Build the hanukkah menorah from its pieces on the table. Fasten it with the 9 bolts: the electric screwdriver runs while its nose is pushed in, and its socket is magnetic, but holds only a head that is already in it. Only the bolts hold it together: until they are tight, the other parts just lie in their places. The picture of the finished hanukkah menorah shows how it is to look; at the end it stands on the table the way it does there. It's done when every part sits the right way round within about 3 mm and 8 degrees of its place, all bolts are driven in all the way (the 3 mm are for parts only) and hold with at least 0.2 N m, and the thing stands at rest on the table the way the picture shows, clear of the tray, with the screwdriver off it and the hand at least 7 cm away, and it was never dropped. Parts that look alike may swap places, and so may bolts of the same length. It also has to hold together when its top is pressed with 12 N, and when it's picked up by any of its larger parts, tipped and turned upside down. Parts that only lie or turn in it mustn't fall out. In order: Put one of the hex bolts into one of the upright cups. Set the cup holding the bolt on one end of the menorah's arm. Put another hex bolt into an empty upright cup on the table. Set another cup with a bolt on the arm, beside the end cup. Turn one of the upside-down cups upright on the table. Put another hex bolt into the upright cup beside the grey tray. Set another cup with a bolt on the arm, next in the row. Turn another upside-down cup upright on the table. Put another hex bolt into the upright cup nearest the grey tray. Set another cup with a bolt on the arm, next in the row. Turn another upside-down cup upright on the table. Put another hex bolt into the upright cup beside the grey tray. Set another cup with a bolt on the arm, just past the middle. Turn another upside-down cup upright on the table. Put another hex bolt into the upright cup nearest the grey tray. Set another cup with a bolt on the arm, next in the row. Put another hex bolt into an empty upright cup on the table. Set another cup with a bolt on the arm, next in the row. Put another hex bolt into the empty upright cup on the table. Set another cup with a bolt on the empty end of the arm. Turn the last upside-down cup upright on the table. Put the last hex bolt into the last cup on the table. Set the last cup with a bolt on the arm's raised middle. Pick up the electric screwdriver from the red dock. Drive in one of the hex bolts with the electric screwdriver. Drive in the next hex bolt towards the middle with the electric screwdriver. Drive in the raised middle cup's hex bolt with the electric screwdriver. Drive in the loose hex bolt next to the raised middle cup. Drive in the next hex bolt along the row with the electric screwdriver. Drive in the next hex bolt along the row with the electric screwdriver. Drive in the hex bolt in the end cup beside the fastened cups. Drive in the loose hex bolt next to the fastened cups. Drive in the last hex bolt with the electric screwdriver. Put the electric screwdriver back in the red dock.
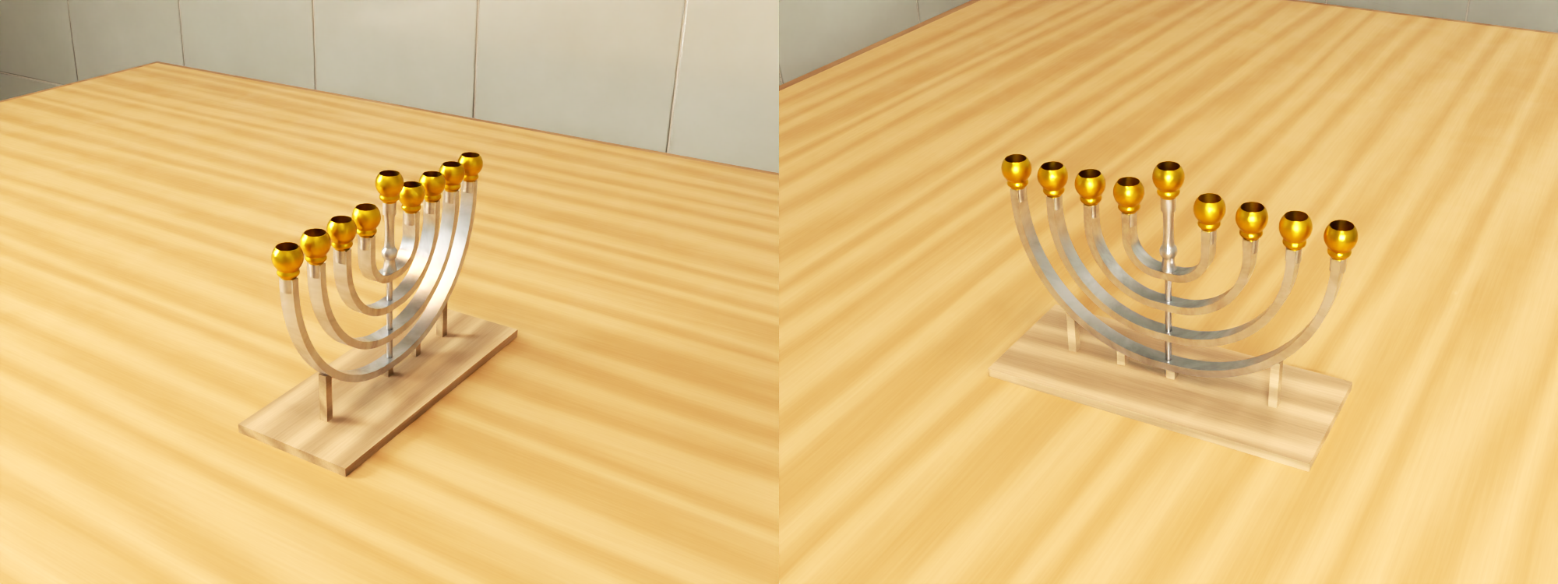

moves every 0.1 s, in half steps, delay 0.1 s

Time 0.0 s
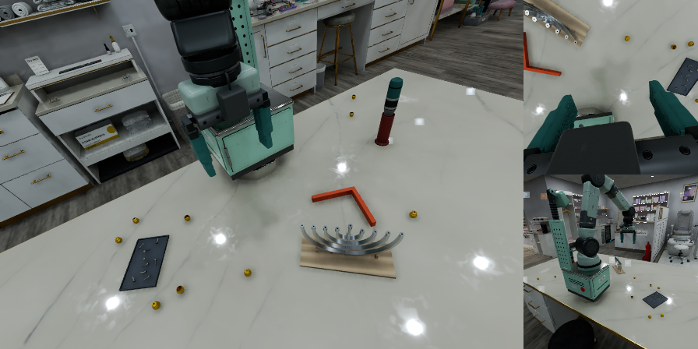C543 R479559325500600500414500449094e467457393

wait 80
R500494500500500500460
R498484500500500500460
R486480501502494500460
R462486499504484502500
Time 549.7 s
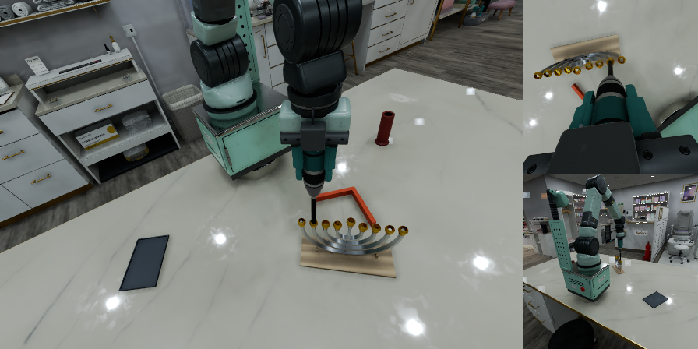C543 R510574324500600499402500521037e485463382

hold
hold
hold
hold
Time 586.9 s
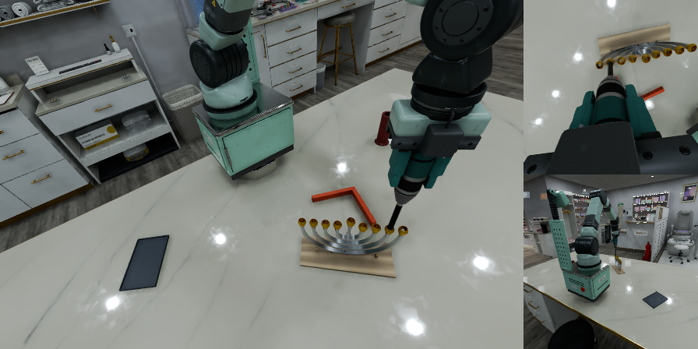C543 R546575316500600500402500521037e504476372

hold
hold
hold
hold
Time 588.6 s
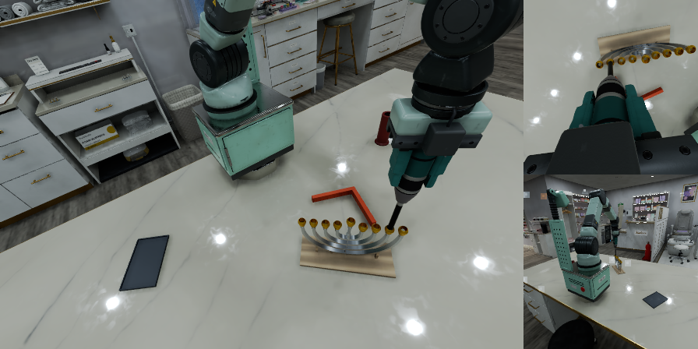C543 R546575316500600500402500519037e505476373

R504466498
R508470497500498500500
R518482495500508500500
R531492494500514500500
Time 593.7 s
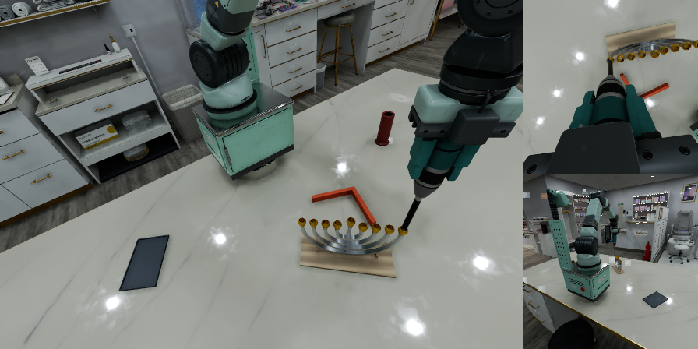C543 R552571315500600500402499522037e507477373

R500506500
hold
hold
hold
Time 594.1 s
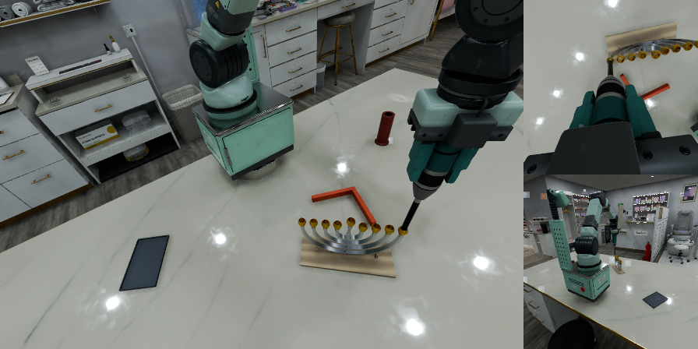C543 R552572315499600500402499522037e507478372

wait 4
R500500500
R500502500
R500504500
R500502500
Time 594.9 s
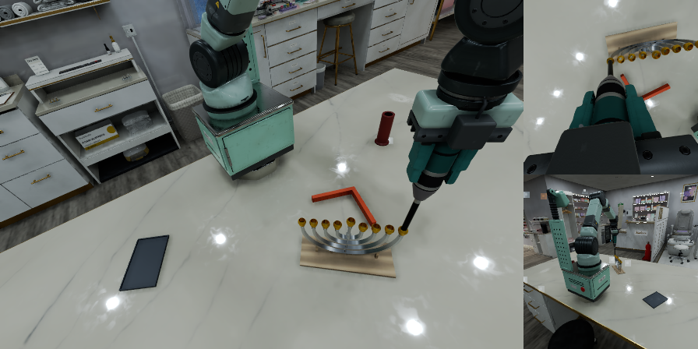C543 R552573315500600500402499522037e507478372

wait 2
R500500500
hold
R500502500
hold
R500504500
R500506500
R500508500
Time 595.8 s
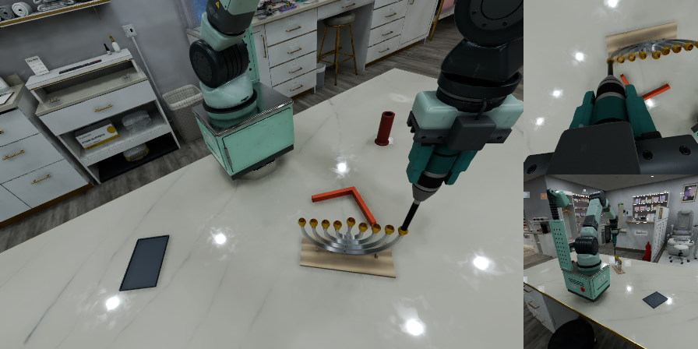C543 R552573315499600500402499522037e508478372

R500508500
hold
hold
hold
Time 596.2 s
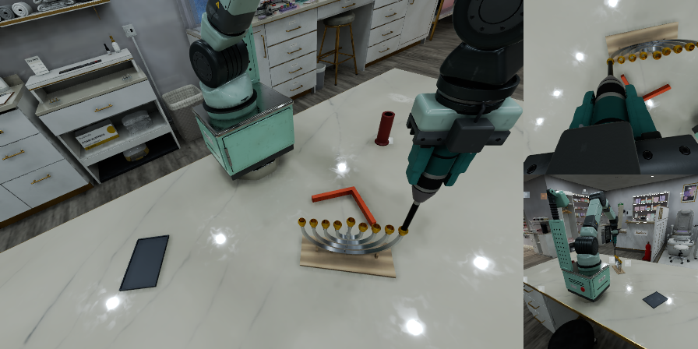C543 R553574315500600500402500522037e508478372

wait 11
R498506502
hold
R500506500
R500506500
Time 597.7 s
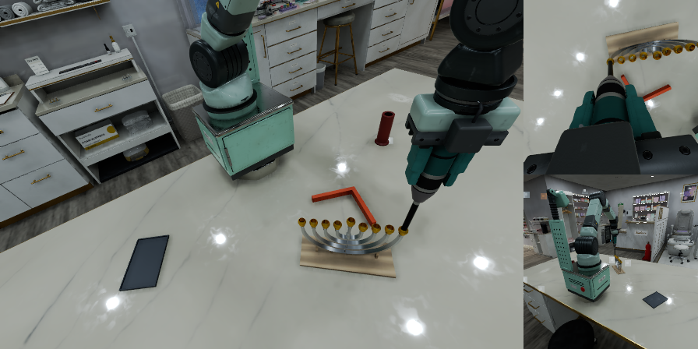C543 R552574315500600500402500522037e507478372

hold
hold
R500506500
R500508500
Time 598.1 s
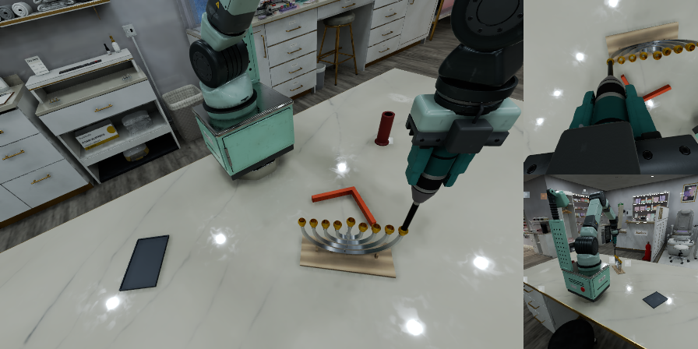C543 R553574315500600500402500522037e508478372

hold
hold
hold
hold
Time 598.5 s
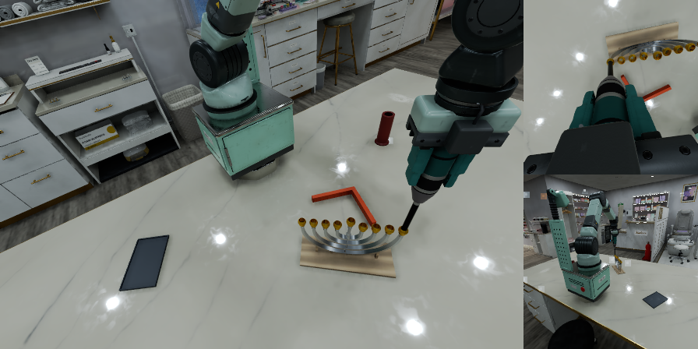C543 R553574315500600500402500522037e508478372

hold
hold
hold
hold
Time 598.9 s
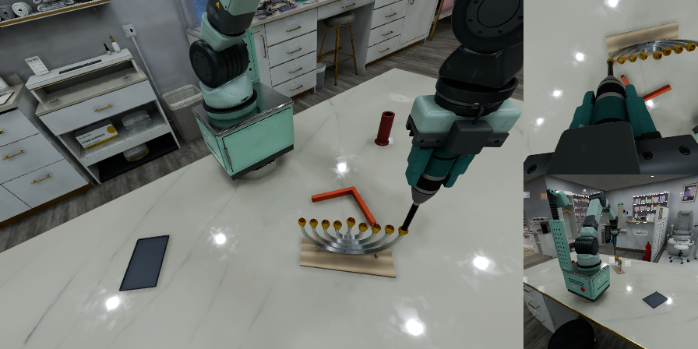C543 R553574315500600500402500522037e508478372

hold
hold
hold
hold
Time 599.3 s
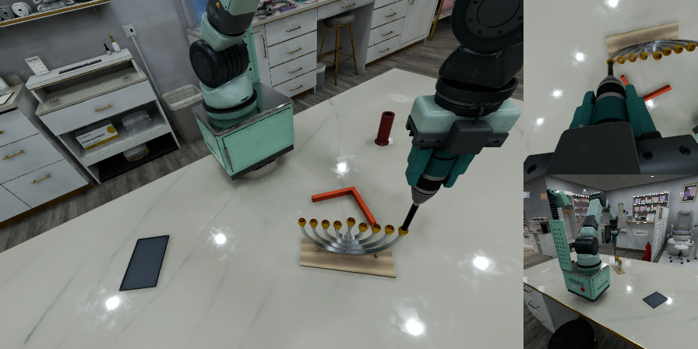C543 R553574315500600500402500522037e508478372

R498506500
R498508500
hold
hold
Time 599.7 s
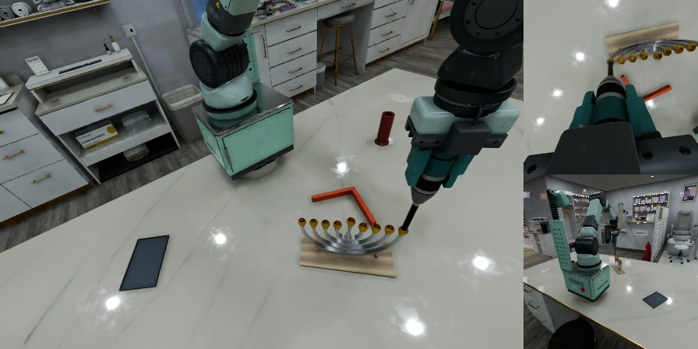C543 R552575315500600500402500522037e508478372

hold
hold
hold
R500508500
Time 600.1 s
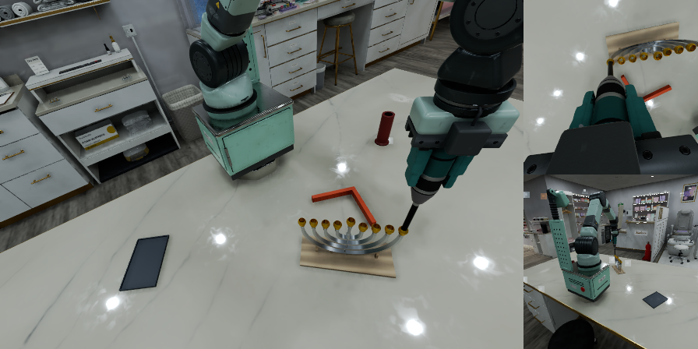C543 R552575315500600500402500522037e508478372

hold
hold
hold
hold
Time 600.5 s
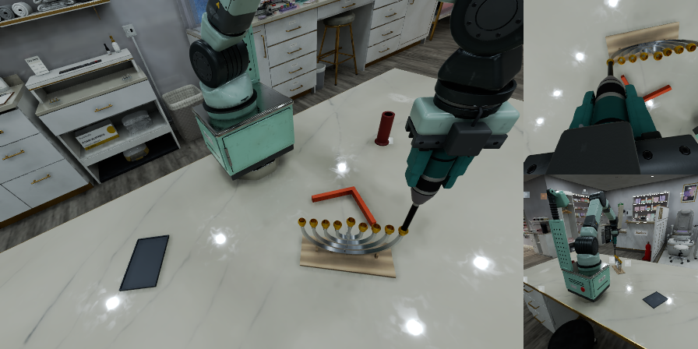C543 R553575315500600500402500522037e508478372

hold
R500508502
hold
hold
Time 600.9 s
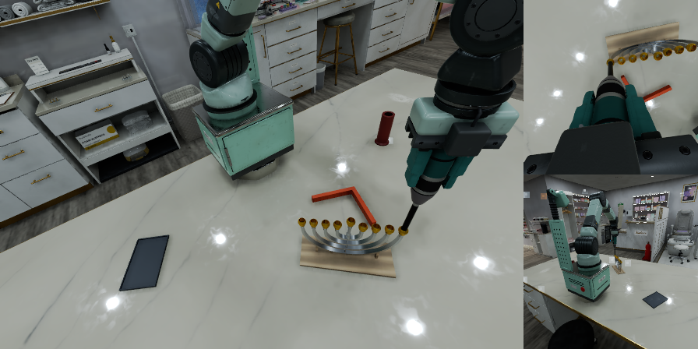C543 R553575315500600500402500522037e508479372

R498508500
hold
R498508500500500500500
hold
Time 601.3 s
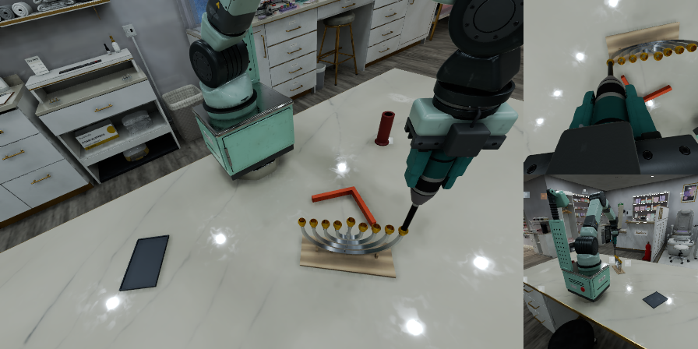C543 R552575315500600500402500522037e508478372

hold
R500506500
hold
hold
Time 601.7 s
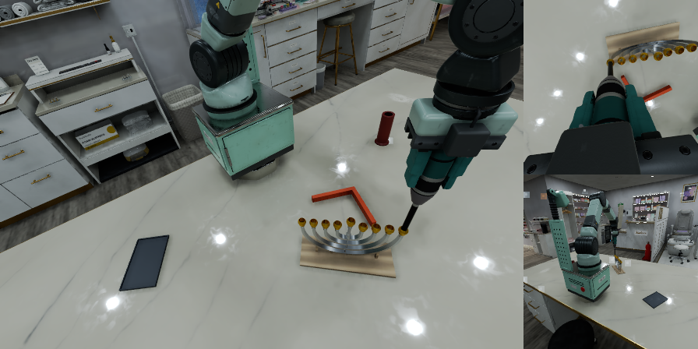C543 R552575315500600500402500522037e508478372

hold
hold
hold
hold
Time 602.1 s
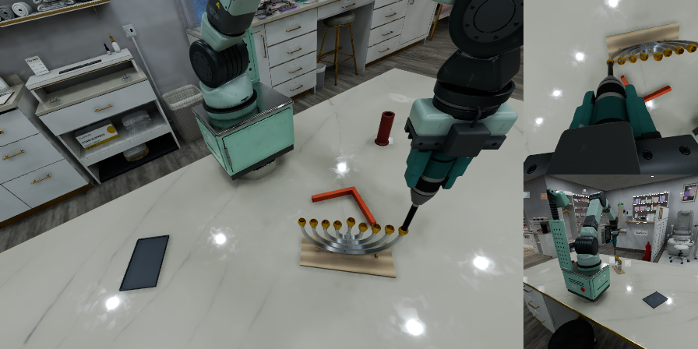C543 R552575315500600500402500521037e508479372

hold
hold
hold
R500502500500496500500
R502498498500492500500
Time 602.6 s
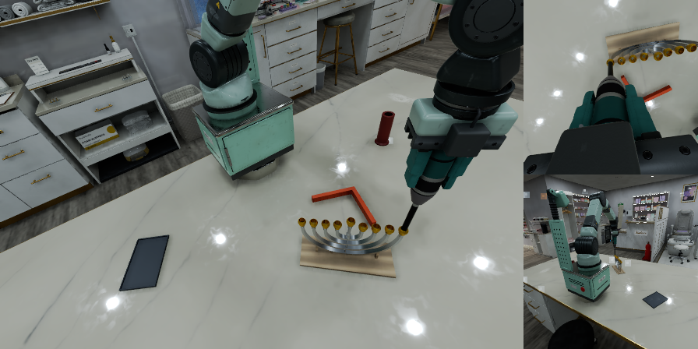C543 R552575315500600500402500521037e508479372

R502486498500490500500
R502474498500488500500
R500472500498490500500
hold
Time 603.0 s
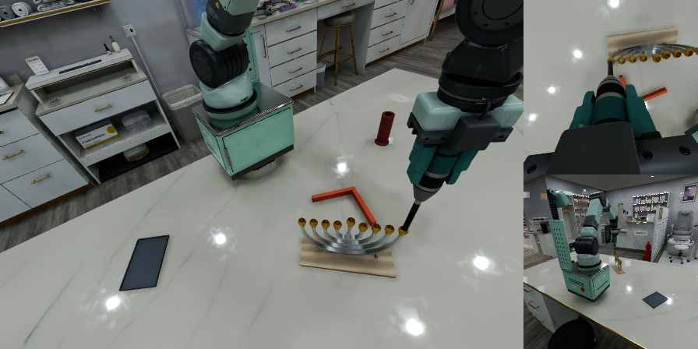C543 R553572315500600500401499514037e507478372

R500496500
hold
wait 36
R500490500
R500476500
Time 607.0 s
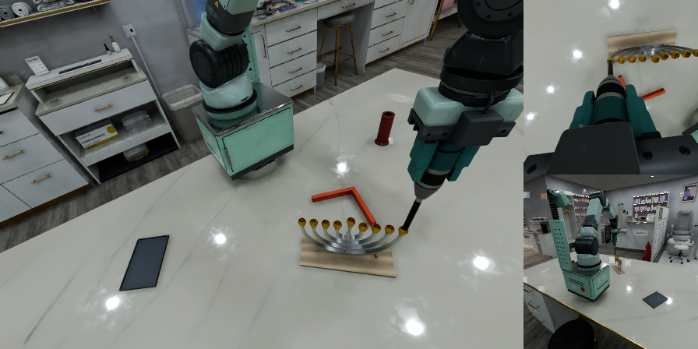C543 R553571315499600500401499513037e507477372

R505464512
R510458533500502500500
R518466559500506500500
R524484584500508500500
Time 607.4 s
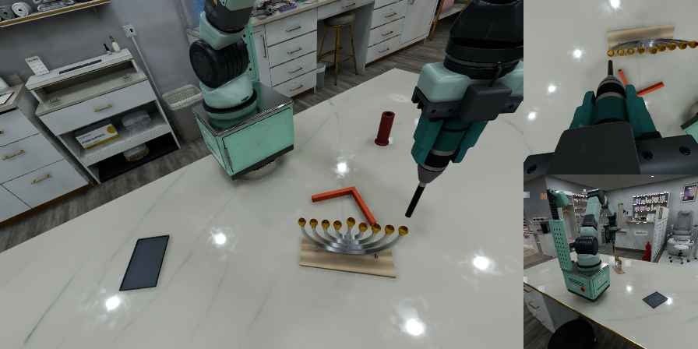C543 R554564319500600499401500514037e505475376

R531498601502508500500
R534504605502508500500
R532506603500508500500
R533506601500508500500
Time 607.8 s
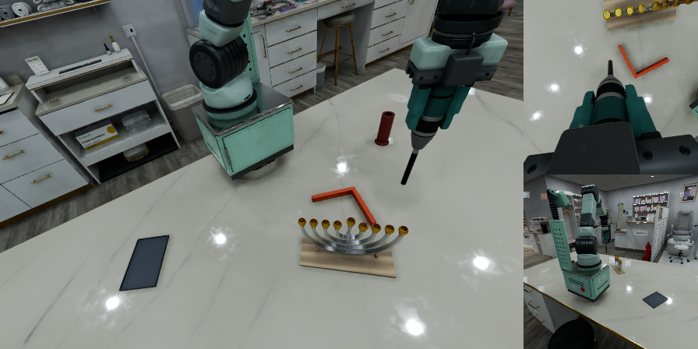C543 R561564340499600500402499520037e505470386

R534504605500508500500
R534502605500508500500
R534502607500508500500
R534504605502508500500
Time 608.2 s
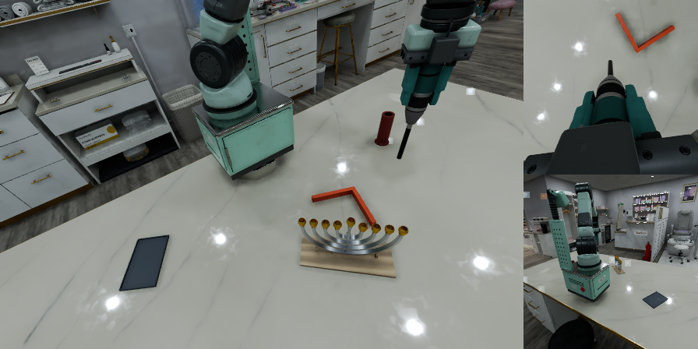C543 R568565362500600499403500526037e506467396

R536504607502508500500
R536504611500508500500
R534504605500508500500
R534506603500508500500
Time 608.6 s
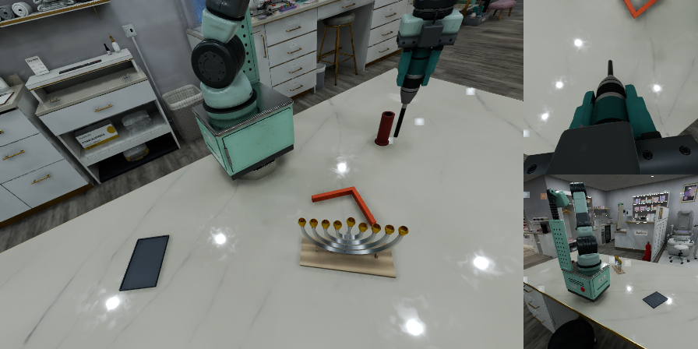C543 R575567385499600500405500532037e508467404

R534506603500510498500
R534504607500510498500
R532502609502508500500
R530504603500506500500
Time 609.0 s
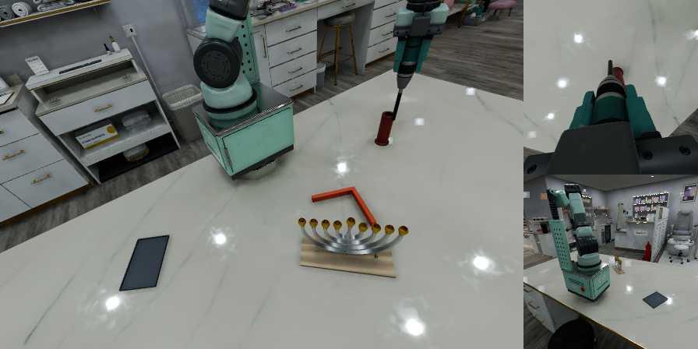C543 R583569410500600500408500539037e513469415

R527506592500506500500
R523510574500506500500
R515520547
R506536521500502498500
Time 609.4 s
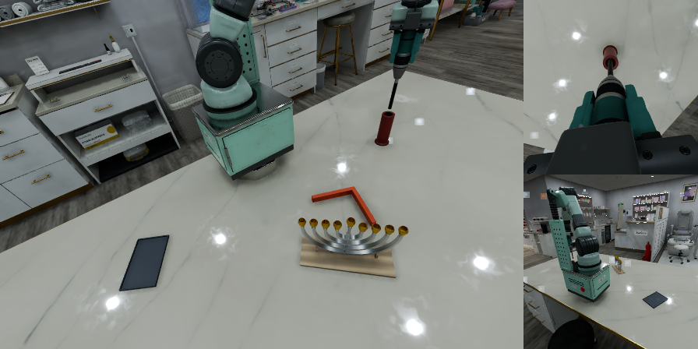C543 R588571425500600500409500542037e516472421

R502548504
R500550498
R500558498
R500572498
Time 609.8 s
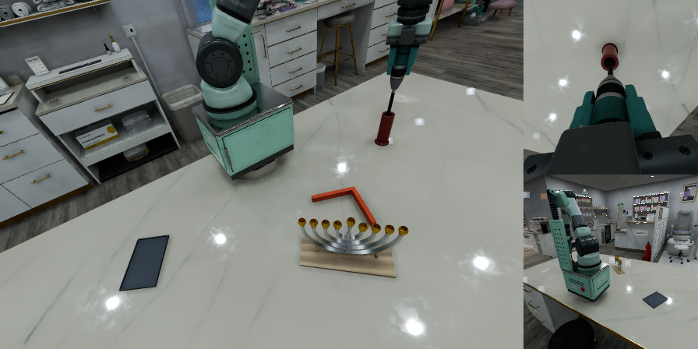C543 R588581426500600500409500542037e521475422

R500576498
R502566500
R502552500
R500534500
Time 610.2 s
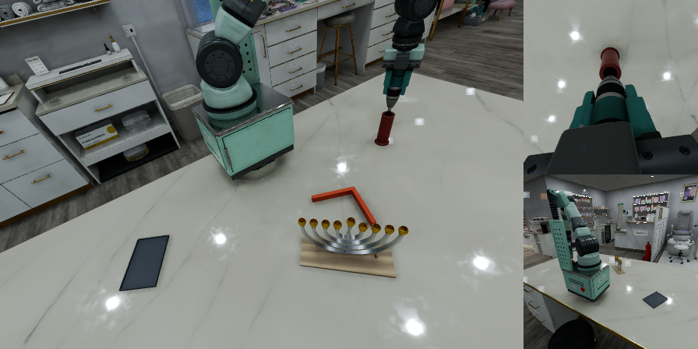C543 R589596426500600500409500542037e528481423

R498522500
R498518500
R500516500
R500514500
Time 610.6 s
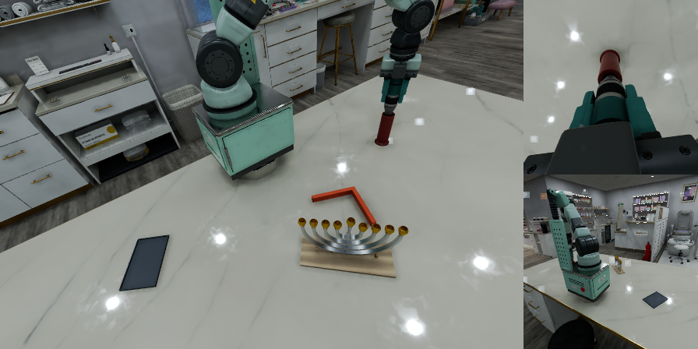C543 R588602426500600500409500542037e531484423

R500510500
hold
hold
hold
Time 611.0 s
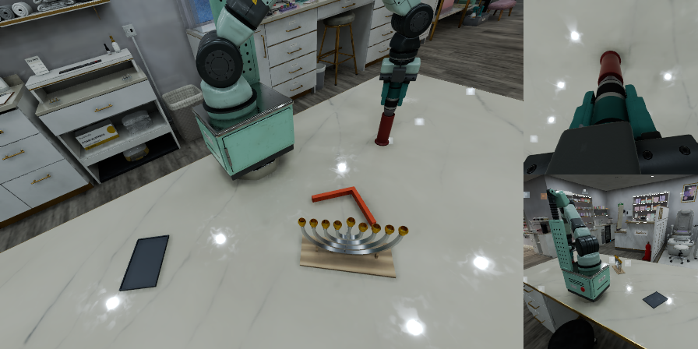C543 R588604426500600500409501542037e532486423

hold
R500500500502500502525
hold
hold
hold
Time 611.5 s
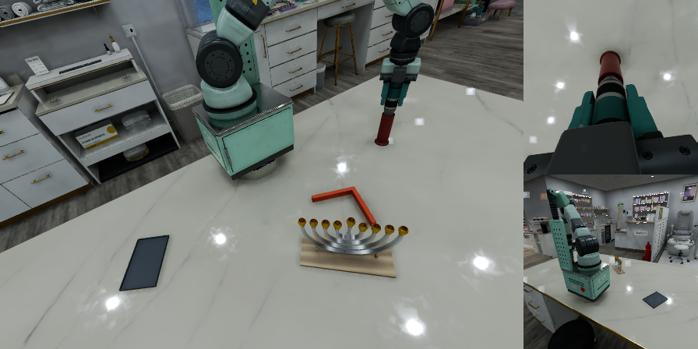C543 R589604426500600500409500542046e532486423

hold
hold
hold
R500492500
R500478500
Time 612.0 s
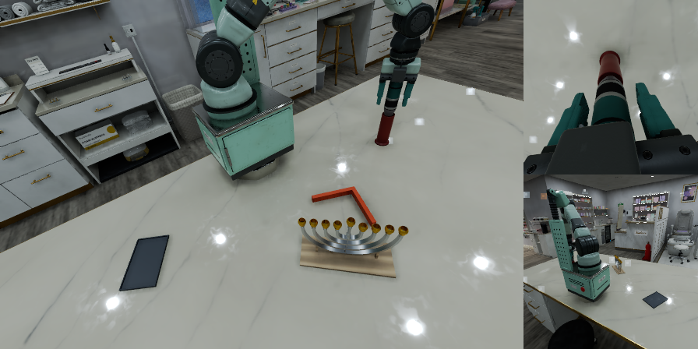C543 R588604426500600500409500542062e532486423

R500456500
R500436500
R502418502
R500412502
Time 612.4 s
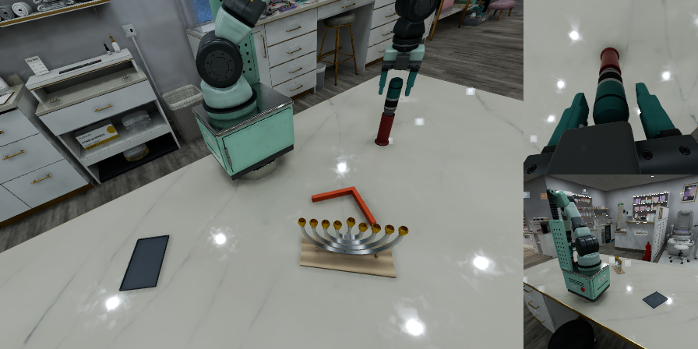C543 R588593426500600500409500542062e528482423

R500420500
R500436498
R500456498
R500474500
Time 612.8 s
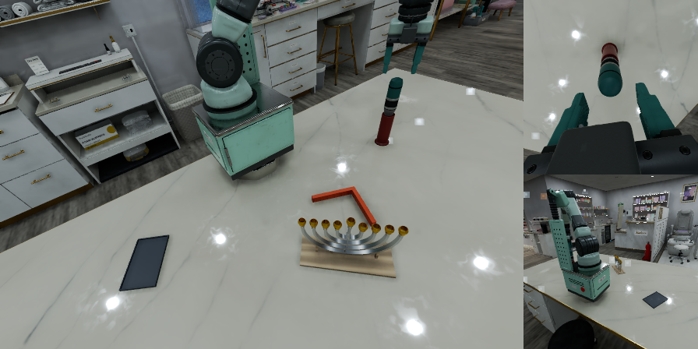C543 R589576426500600500409500542062e520474422

R500488500
R500496500
hold
hold
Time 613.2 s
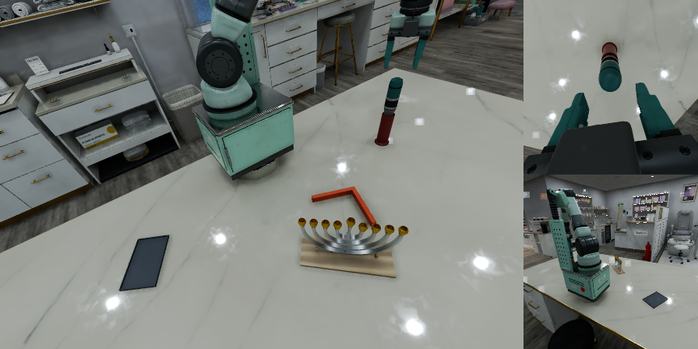C543 R589575426500600500409500542062e519474422

hold
hold
hold
hold
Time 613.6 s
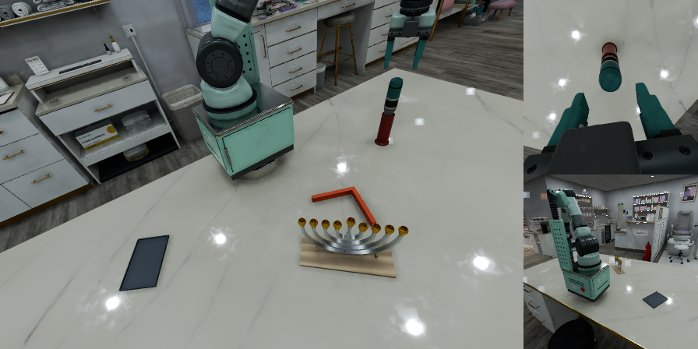C543 R589575426500600500409500542062e519474422

hold
hold
hold
hold
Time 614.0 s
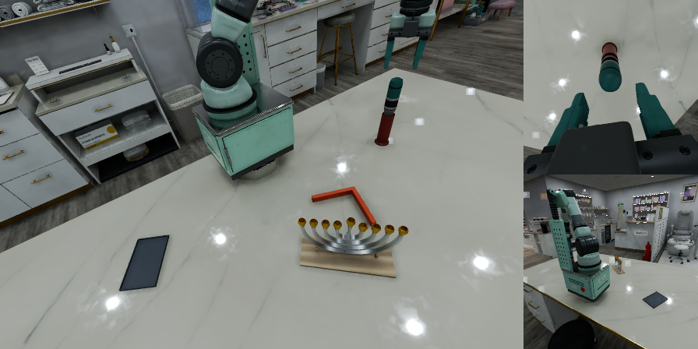C543 R589575426500600500409500542062e519474422

done
